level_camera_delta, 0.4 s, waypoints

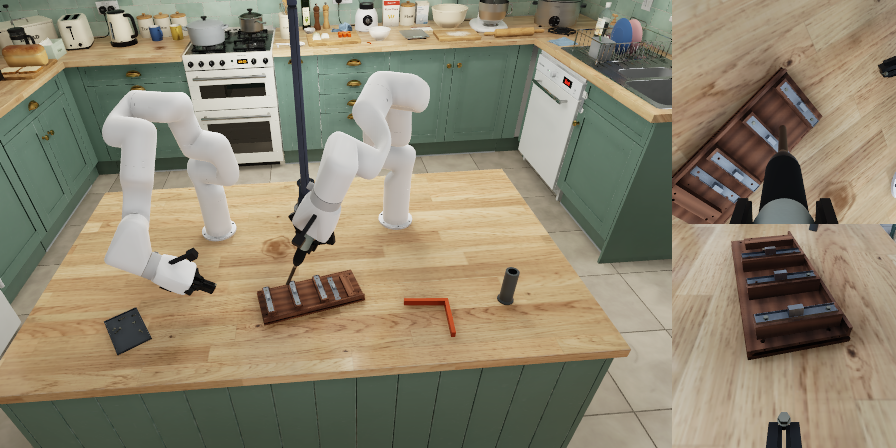R -408 936 970, 83 56 5, 7 0 -100, 2. L -98 736 922, -36 92 14, -84 -39 38, 34. Camera 1028, -2 60 80, 100 3 0

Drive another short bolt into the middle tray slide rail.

R500500500500500500498 L343455535484511487466
